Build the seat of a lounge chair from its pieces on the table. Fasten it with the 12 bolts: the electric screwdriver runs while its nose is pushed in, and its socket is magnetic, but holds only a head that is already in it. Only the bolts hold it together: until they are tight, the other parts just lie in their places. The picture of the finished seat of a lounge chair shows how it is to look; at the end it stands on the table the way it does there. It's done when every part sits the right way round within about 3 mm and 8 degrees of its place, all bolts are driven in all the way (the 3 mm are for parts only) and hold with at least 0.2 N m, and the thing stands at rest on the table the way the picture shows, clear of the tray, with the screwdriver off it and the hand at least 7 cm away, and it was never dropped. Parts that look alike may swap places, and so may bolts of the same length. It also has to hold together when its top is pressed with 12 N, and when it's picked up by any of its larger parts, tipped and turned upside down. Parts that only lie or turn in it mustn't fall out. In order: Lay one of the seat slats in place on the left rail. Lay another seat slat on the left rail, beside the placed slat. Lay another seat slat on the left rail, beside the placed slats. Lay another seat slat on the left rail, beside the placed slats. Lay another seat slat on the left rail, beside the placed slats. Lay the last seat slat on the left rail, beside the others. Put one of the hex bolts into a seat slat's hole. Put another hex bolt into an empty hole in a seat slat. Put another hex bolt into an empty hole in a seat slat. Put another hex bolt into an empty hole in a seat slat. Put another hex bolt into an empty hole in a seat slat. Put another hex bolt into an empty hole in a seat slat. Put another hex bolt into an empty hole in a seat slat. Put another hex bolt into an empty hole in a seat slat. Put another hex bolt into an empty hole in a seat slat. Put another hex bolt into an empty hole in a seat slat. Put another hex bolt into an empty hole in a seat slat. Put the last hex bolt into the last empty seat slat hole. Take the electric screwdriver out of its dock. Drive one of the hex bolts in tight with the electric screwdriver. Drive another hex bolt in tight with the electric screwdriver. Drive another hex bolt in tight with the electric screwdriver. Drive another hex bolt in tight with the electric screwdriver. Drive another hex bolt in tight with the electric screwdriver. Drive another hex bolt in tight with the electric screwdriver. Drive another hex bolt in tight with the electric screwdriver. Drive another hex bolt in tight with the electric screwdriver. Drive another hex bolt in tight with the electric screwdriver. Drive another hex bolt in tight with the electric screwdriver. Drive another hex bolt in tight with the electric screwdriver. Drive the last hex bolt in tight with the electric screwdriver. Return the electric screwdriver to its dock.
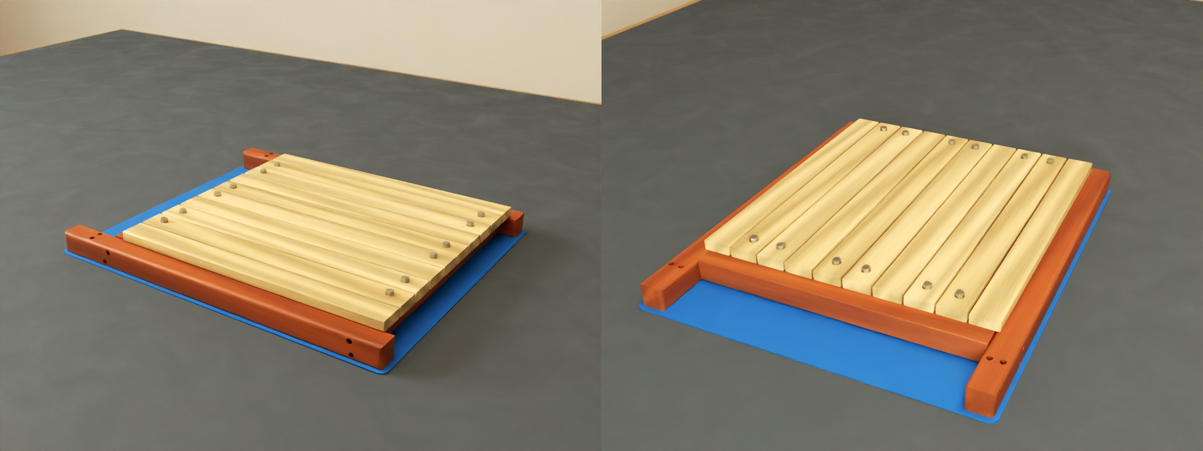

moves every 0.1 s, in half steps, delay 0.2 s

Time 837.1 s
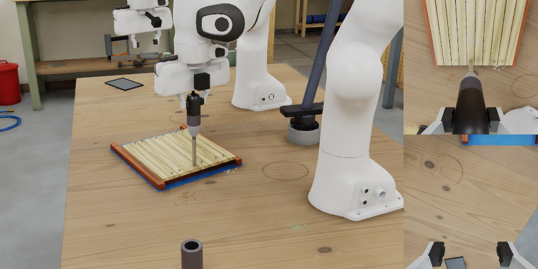C523 R455592657508599488416500445060e559491673 L496604542499600500584501555036e591489510

L527486517
L521500511
L509502504
hold
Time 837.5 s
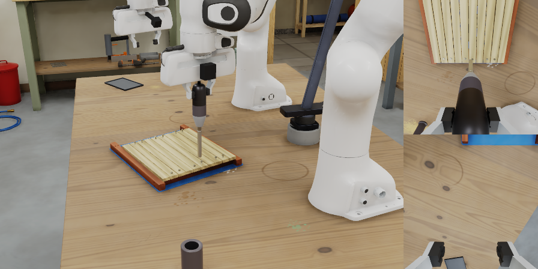C523 R455592657508599488416500445060e559491673 L500599545499600500584501554036e598490509

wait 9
L502498501
hold
hold
hold
